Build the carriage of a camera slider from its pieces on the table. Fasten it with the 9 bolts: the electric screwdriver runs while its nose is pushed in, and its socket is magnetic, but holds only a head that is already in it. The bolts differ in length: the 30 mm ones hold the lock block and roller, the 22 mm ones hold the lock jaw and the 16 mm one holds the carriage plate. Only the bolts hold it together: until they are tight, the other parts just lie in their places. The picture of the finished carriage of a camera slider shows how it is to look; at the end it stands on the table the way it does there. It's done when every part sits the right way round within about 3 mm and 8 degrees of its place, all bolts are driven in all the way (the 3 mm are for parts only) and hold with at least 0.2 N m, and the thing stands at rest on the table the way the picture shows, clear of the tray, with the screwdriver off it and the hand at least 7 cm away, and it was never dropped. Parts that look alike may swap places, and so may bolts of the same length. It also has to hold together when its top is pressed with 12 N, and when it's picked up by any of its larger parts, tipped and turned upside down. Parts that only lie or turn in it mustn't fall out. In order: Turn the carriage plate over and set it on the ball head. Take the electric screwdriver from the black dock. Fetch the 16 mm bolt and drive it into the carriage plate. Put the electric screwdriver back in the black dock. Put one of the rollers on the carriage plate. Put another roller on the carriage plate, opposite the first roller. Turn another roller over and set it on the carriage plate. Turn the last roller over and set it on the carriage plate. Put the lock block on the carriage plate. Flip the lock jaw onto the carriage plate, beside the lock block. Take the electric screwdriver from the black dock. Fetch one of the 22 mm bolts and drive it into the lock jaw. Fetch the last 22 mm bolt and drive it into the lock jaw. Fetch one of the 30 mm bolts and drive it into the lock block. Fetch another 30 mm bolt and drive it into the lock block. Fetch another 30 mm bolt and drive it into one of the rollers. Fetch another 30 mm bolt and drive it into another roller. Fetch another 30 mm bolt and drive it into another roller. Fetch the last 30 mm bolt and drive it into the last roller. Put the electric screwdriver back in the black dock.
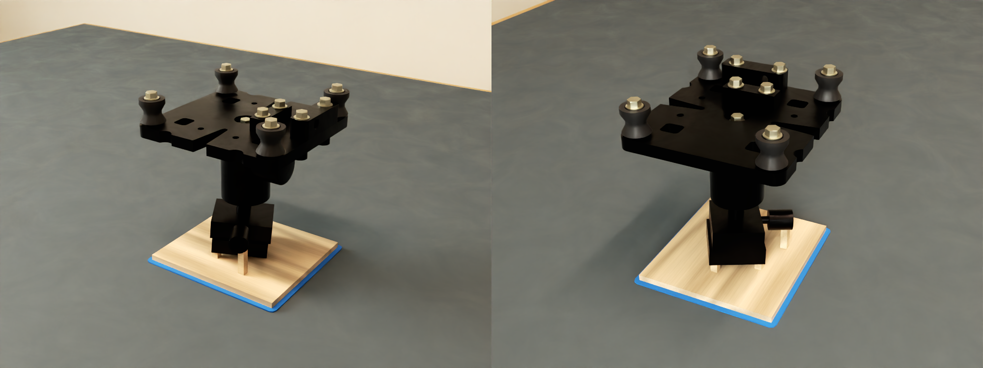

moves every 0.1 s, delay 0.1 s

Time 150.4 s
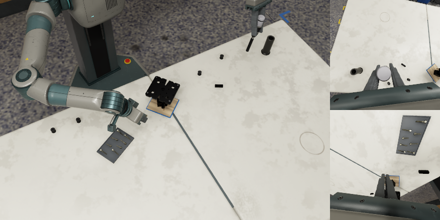C558 R482805434539587530430507571004e375756440 L600779524508592462424481438033e570729631

R517478515509513500500 L443493458493513505500
R508488509 L442495458493513505500
R503494504 L443494456493513506500
L444494455493513505500e498501469
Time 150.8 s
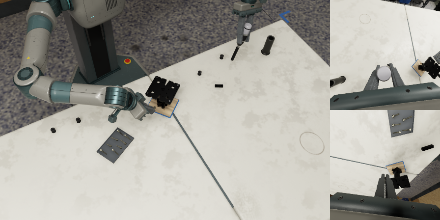C558 R488799439544584533443498582004e377753440 L579777508495589454416471454033e571728623

Re503501501 L444493456491513504500
L443493458490512503500e497502472
L444493459489512503500
L444493459489512503500
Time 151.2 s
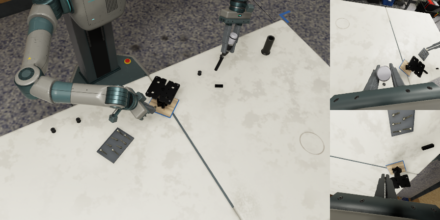C558 R488799439544584533443498582004e377752440 L560776492484583447412464470033e570729614

L445494460489512503500e499504469
L445493459489511503500
L446492458489511503500
L446493458489511503500e496507461
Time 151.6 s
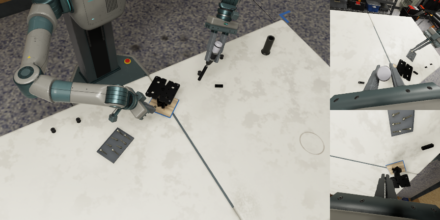C558 R488799439544584533443498582004e377752440 L542774478473575440410458487033e570730604

Re503505500 L446494458489512503500
L447495458489511503500
L447494458489511503500
L447493459489511503500e490513456
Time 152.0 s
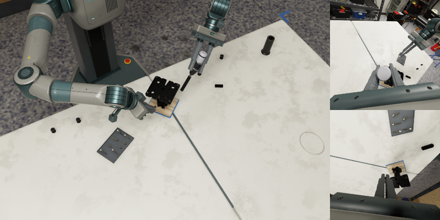C558 R488799438544584533443498582004e377753440 L524773463462567436411455505033e568733590

L447491462490511503500
L456492469491509502500
L467493477493506502500
L482496487
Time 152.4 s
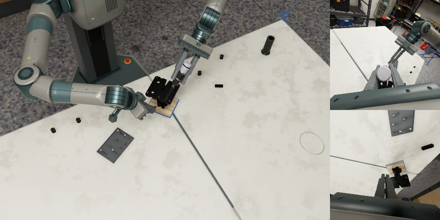C558 R488799438544584533443498582004e377753440 L509771452454560434413454519033e564736578

hold
L498498500499501500500
hold
hold
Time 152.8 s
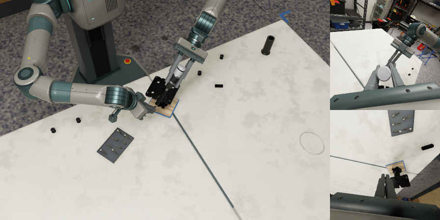C558 R488799439544584533443498582004e377753440 L506770449452557434414453522033e564737576

hold
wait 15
R500497502
R501493503
R501491503
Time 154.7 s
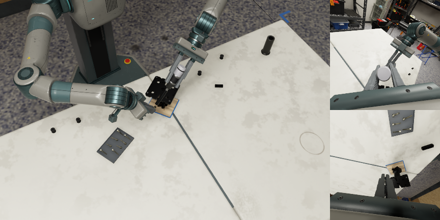C558 R488799439544584533443498582004e377752440 L506770449452557434414454522033e564737576

R501492503
R502493503 L500498501502496502500
R503493504 L501499501506490504500
R503493504 L501499501510485507500
